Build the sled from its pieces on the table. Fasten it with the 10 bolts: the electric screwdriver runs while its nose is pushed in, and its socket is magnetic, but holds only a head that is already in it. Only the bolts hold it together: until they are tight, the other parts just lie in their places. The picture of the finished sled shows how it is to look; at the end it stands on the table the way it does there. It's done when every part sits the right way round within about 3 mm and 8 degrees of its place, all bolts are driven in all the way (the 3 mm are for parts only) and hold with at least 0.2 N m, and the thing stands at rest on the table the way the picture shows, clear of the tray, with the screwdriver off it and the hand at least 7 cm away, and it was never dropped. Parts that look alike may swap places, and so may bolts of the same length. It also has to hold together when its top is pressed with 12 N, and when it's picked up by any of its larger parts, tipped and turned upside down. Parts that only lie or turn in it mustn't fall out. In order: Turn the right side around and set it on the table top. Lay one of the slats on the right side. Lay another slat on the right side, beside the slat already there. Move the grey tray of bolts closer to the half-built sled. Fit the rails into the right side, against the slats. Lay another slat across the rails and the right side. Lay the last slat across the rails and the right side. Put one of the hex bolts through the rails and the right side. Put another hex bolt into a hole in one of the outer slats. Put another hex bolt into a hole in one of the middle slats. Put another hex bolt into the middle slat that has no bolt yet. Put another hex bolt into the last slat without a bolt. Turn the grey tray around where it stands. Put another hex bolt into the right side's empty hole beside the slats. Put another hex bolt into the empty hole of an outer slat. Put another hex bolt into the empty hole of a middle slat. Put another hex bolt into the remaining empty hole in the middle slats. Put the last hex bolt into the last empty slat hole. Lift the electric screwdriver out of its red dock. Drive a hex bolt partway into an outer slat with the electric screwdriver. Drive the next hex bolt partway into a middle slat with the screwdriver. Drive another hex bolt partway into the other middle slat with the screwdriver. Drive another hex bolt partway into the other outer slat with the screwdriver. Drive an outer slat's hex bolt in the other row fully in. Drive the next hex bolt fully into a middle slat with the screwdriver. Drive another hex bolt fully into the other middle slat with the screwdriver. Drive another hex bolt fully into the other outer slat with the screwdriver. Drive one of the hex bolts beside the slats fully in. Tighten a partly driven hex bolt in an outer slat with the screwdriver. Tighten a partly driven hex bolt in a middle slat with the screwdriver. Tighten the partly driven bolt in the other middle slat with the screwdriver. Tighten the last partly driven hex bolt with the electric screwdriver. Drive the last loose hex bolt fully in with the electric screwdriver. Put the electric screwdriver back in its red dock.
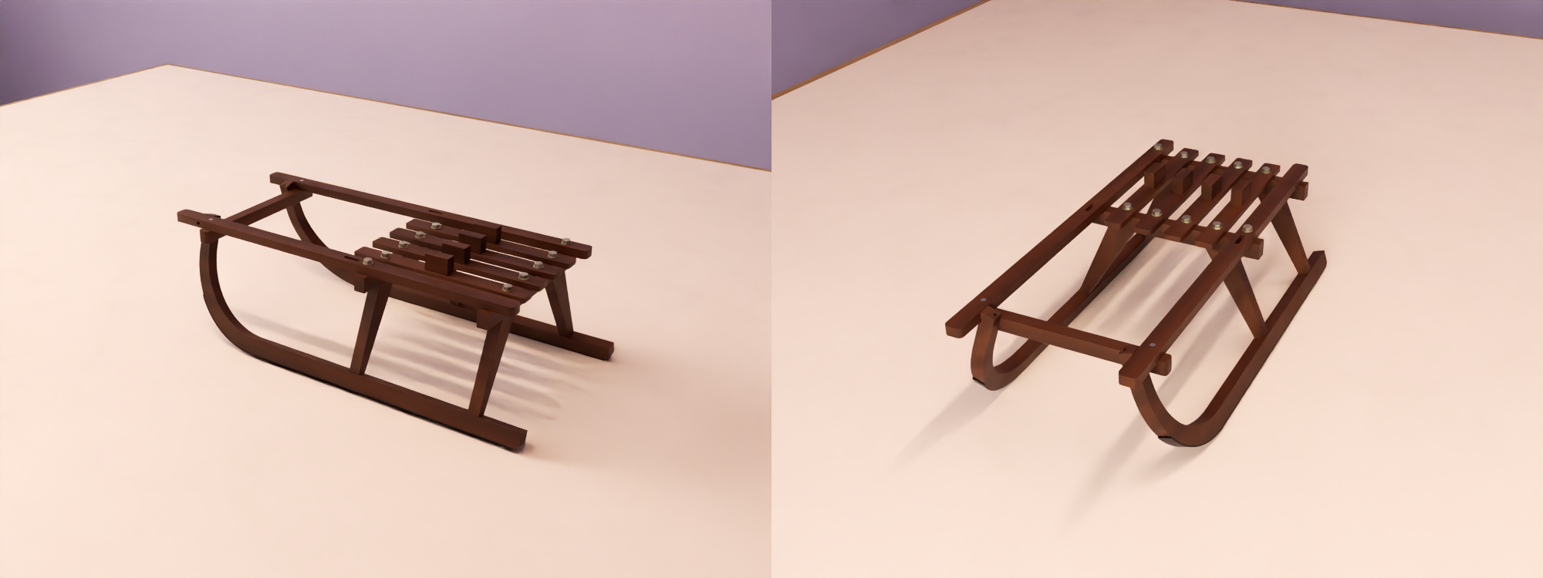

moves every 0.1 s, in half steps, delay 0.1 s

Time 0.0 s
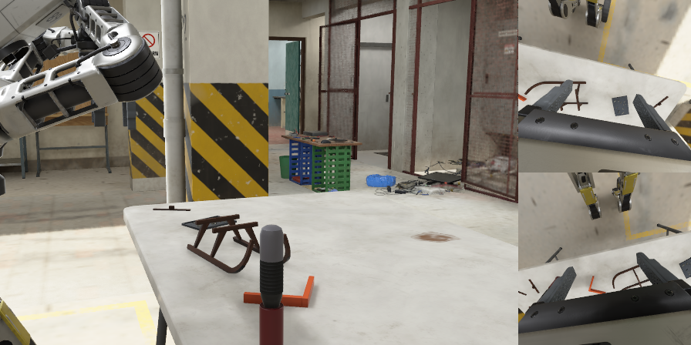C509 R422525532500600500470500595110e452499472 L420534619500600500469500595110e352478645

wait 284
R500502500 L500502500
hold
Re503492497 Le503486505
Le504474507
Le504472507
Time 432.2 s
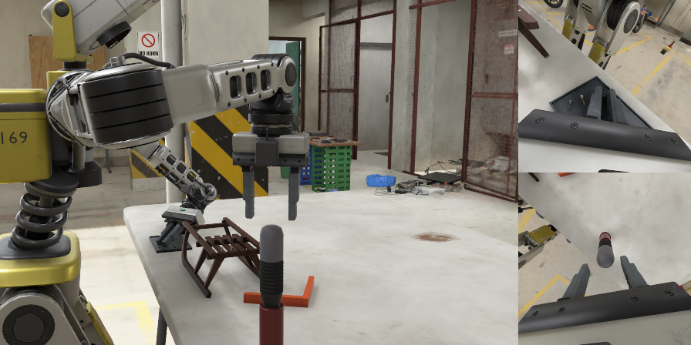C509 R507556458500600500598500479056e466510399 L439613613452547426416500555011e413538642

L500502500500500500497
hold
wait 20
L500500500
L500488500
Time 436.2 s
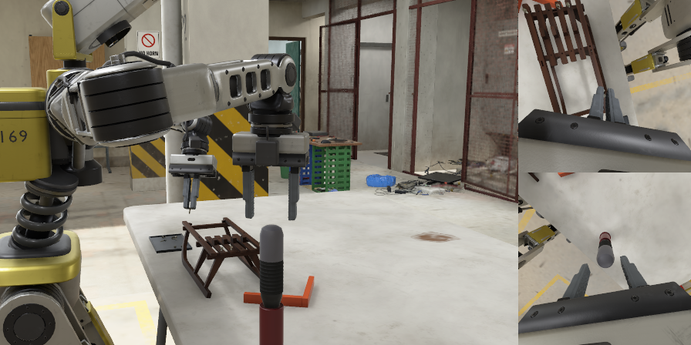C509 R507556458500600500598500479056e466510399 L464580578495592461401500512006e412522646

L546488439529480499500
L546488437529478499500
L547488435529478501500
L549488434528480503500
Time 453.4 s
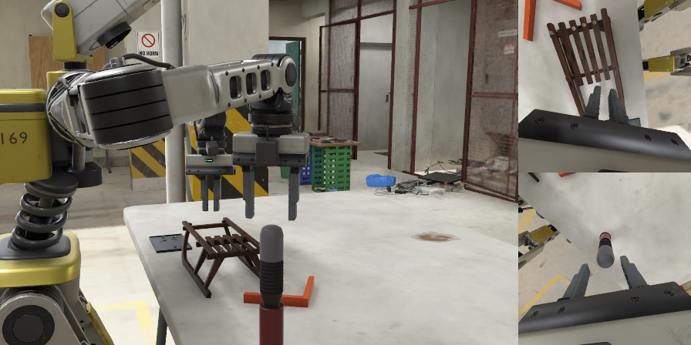C509 R507556458500600500598500479056e466511399 L476579567499598482401502515017e438521638

L465508557478528507500
L468508556478526507500
L466506555479528509500
L466506555481528512500
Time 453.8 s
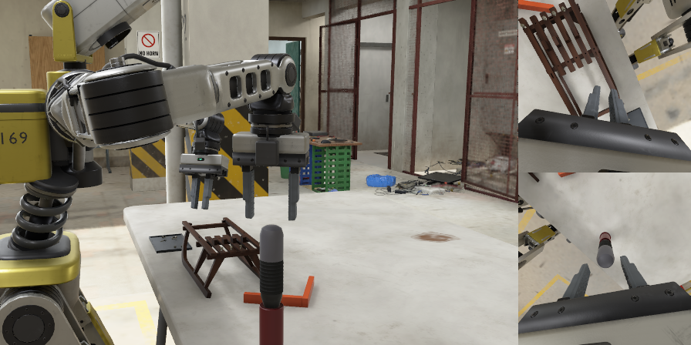C509 R507556458500600500598500479056e466511399 L468580579489593466406502535017e419522645

L466506555481528512500
L465506557481528512500
L465506557480528514500
L465508557482528514500
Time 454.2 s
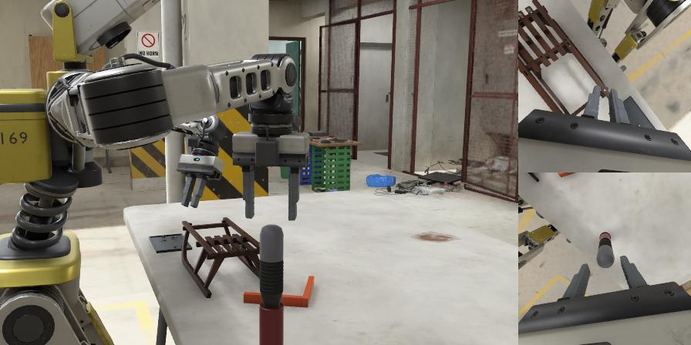C509 R507556458500600500598500479056e466511399 L460582592473586456415501553017e410523646

L465506557484528515500e500498500
L465506559484528517500
L467508560485528517500
L465510559485528517500
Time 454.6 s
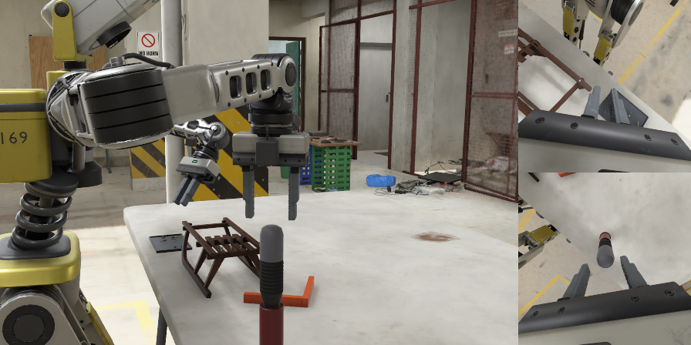C509 R507556458500600500598500479056e466510399 L452583605454575452428501570017e409523646

L464516561487528519500
L466524562487526519500
L469540558489526520500
L471556551491528520500
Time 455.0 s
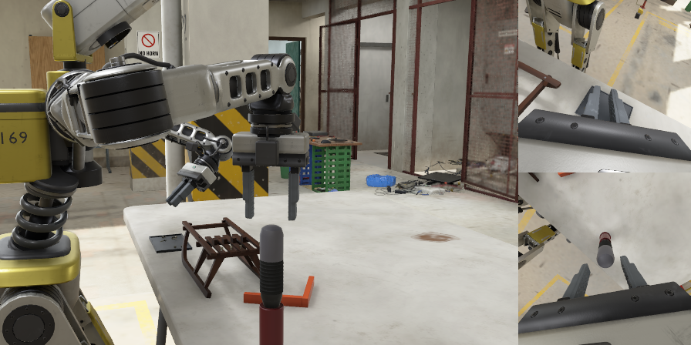C509 R507556458500600500598500479056e466511399 L445586618435562455444501583017e413526645

L480564532491526518500
L489566518494522515500
L496558507498516510500
L500546502499508504500
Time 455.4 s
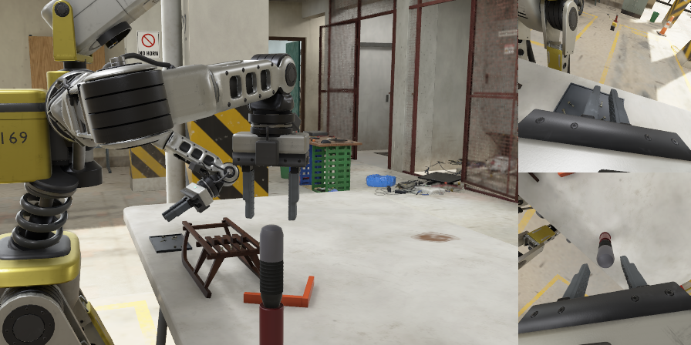C509 R507556458500600500598500479056e466511399 L440600626420549465460501592017e423535641

L500536500
L500528500
L500516500
L500506500
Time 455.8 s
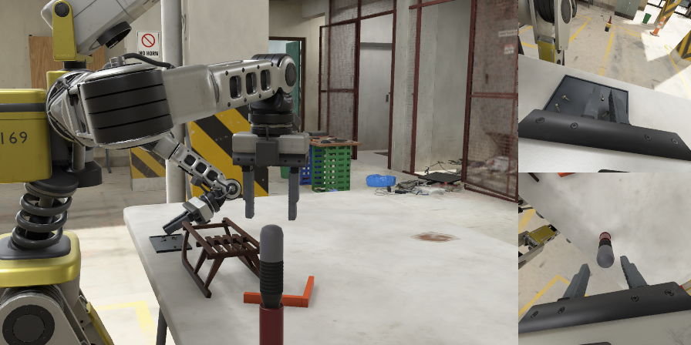C509 R507556458500600500598500479056e466511399 L440608626418547467463501593017e427540638

hold
hold
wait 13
L500500500500502502496
L500504502500504502500
